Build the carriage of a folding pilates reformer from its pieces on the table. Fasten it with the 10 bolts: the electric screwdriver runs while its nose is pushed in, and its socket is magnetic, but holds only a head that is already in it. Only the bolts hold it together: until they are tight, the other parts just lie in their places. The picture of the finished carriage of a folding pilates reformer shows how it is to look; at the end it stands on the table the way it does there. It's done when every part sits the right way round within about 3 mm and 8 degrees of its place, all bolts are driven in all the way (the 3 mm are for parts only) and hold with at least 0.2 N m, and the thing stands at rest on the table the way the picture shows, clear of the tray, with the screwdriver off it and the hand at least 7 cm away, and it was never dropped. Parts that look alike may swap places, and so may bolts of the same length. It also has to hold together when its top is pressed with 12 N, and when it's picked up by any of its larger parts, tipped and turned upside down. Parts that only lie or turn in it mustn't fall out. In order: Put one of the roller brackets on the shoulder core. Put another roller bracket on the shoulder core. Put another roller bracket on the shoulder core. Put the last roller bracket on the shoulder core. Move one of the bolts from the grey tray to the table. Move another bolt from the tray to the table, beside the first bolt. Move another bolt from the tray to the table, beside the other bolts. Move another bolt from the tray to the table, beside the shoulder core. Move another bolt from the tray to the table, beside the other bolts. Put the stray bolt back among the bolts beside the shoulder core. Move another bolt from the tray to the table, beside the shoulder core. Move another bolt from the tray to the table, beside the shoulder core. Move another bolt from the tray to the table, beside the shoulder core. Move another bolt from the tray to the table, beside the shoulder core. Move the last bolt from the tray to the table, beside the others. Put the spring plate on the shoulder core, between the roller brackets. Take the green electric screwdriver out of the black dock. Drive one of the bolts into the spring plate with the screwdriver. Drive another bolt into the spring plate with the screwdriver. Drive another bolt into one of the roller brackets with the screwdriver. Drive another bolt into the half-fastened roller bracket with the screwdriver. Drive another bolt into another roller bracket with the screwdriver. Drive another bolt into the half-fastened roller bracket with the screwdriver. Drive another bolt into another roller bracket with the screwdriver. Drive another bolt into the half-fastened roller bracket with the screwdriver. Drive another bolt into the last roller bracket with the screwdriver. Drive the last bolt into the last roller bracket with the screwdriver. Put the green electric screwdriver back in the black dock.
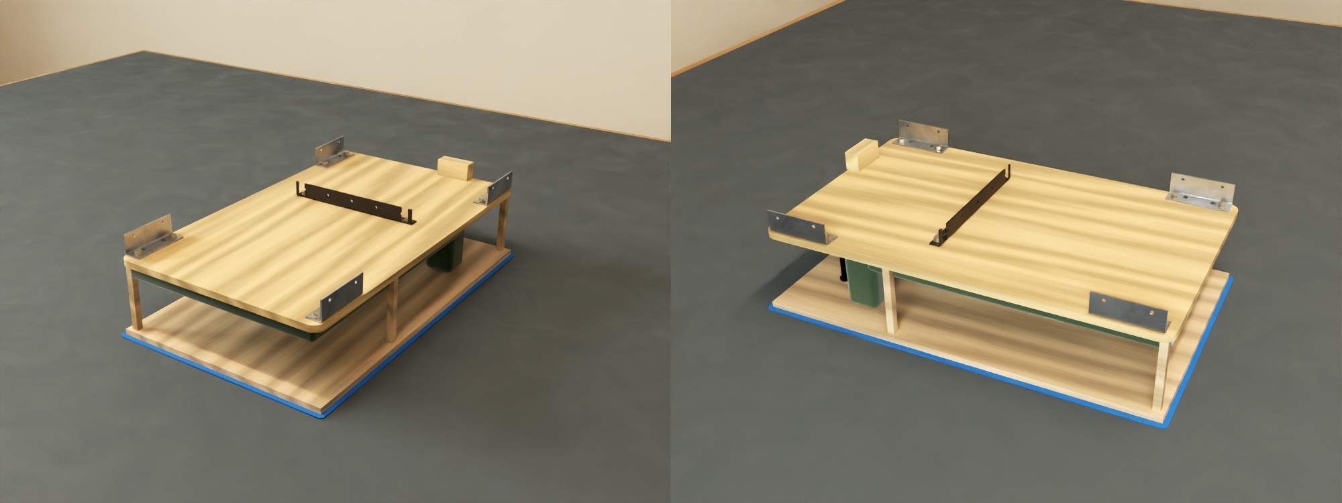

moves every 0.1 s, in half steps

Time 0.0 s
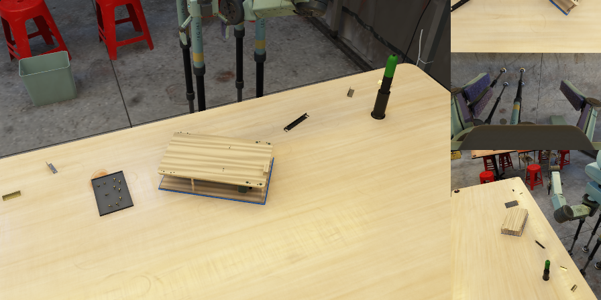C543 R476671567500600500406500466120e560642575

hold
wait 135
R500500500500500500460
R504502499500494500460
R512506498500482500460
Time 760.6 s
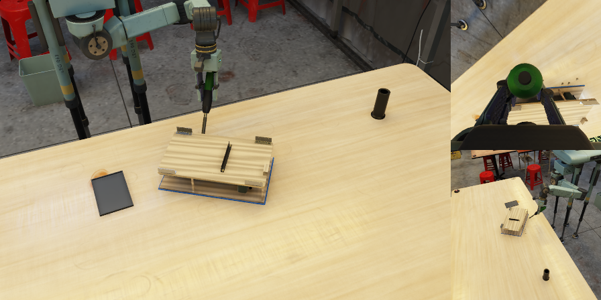C543 R477705541500599483596496473030e457675634

hold
hold
hold
hold
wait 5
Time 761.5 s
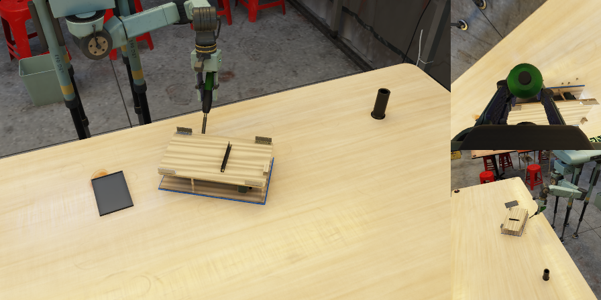C543 R477705541500599483596496473030e457675634

hold
hold
hold
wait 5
R500500500
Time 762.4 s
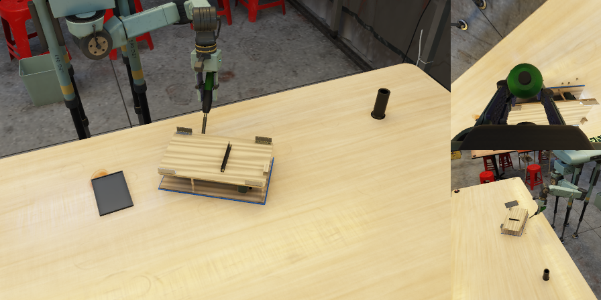C543 R477705541500599483596496473030e457675634

R502504500
R502508500
R502506500
R500504500
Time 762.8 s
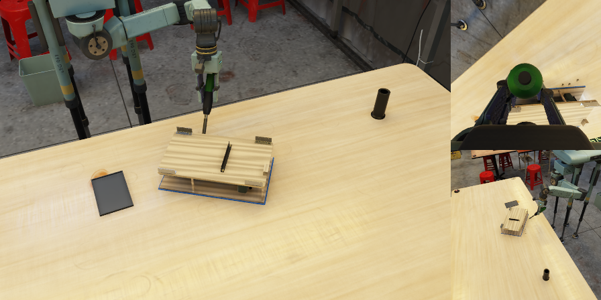C543 R478707541500599483596496473030e457675634

R500502500
R500502502
R500502502
R500504500
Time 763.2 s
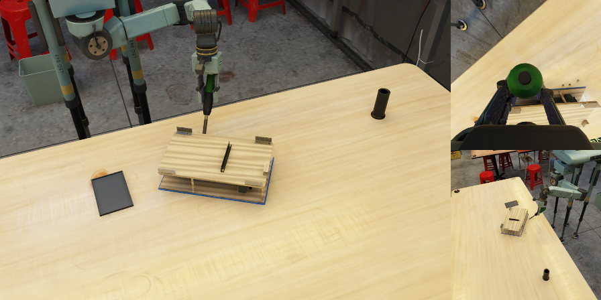C543 R478708541499599483596496473030e457676634

R500498500
hold
hold
hold
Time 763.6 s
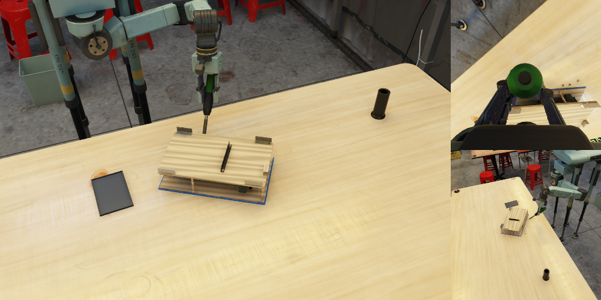C543 R478708541500599483596496473030e457676634

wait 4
R498496500
R498494500
R500486498
R499476496500502498500
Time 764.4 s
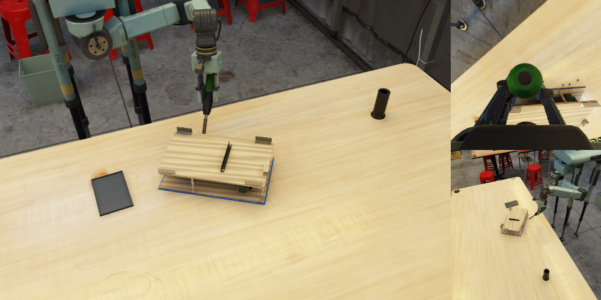C543 R478707541500599483596496473030e457675634

R499456496501512494500e495452497
R499438494502522488500e491432497
R501414492501534482500
R502398486502546475500e491426483
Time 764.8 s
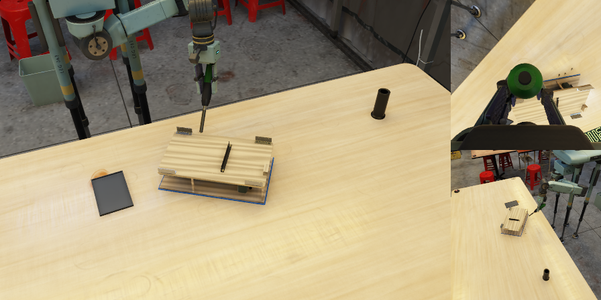C543 R478695539505599484591489459030e456665633

R495402472505554471500e488414478
R487418460507554470500
R477442439509552470500
R473462421509550472500
